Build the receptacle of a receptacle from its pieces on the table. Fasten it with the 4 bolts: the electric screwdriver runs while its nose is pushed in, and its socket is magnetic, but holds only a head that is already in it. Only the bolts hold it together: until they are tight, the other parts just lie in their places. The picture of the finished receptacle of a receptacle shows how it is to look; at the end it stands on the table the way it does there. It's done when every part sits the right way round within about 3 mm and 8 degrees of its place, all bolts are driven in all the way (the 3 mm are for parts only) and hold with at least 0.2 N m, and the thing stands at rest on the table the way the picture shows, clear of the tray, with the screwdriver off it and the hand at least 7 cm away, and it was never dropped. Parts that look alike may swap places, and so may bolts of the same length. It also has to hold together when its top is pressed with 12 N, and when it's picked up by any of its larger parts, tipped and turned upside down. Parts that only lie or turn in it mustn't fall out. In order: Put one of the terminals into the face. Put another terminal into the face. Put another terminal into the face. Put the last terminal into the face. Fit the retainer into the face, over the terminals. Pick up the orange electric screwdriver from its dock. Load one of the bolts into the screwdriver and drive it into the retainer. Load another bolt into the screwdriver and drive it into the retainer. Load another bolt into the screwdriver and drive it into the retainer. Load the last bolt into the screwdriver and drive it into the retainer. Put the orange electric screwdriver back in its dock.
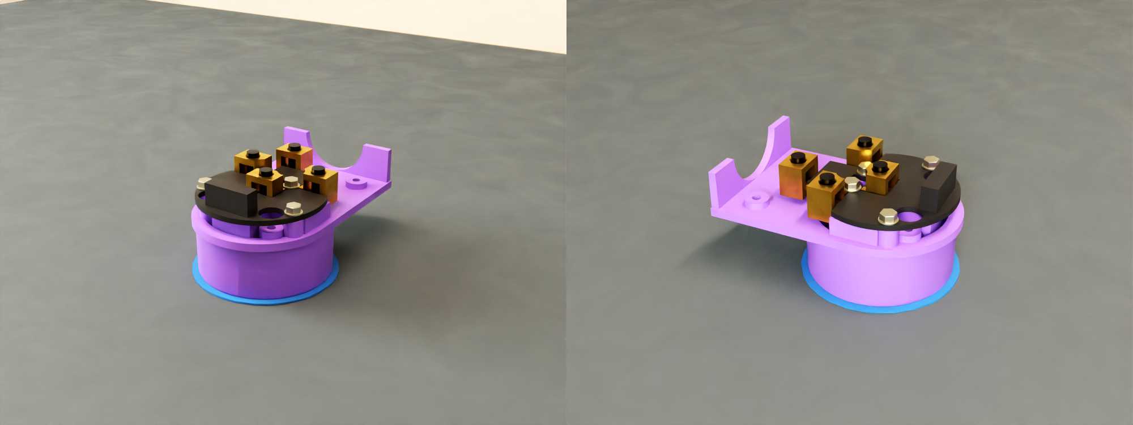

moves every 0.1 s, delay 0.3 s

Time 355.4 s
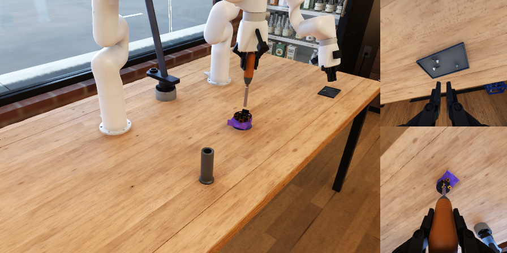C531 R552595522500600499402500481035e446521519 L672640604521593470586497550010e571527624

L504500502500494501500
hold
hold
hold
hold
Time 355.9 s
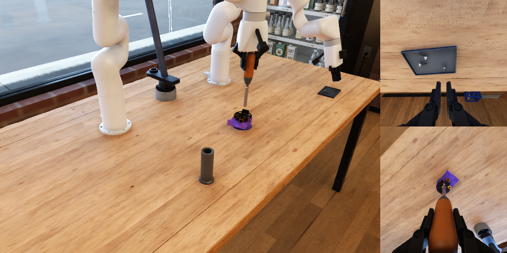C531 R552595522500600499402500481035e446521519 L678641607525593474571500571010e575530621

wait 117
L501502500
L502506498
L505512496
L507517493
L508519494
L505516496
L503513498
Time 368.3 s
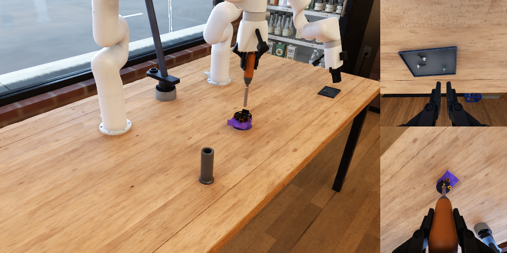C531 R552595522500600499402500481034e446521519 L679644606525593474571500570010e577531620

L502510500
L500509500
L500506500
L500503500
hold
